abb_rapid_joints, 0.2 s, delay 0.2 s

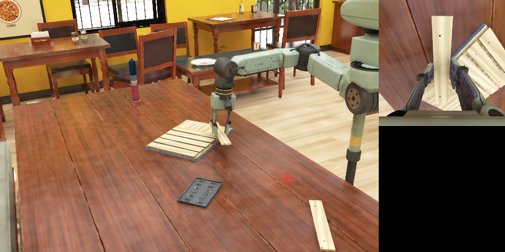R joints 101 98 -87 106 -83 85 -71, 579 -362 69, 10 -2 -100, 97 -23 10, 35. Torso joints 592. Base. Camera 1223 892 690, -35 -85 -39, -92 40 -5
MoveAbsJ [100.8,98.4,-87.1,105.8,-82.6,85.3,-71.2], vmax, fine, tool0;
g_MoveTo 34.7;
Set_torso [592.3];
Set_base [0.0,0.0,0.0];

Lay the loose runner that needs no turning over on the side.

MoveAbsJ [104.1,95.4,-86.0,92.9,-81.5,88.2,-115.4], vmax, fine, tool0;
g_MoveTo 26.9;
Set_base [0.0,-0.2,0.0];
